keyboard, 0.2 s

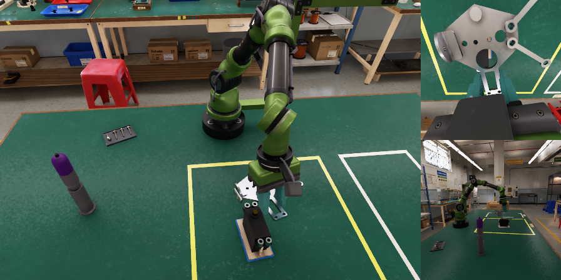R 140 510 333, 10 98 -14, 93 -4 36, 32. Camera 683, 0 68 73, 100 0 0

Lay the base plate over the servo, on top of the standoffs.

> a11 f32 s9 i6 e6 j4 x31
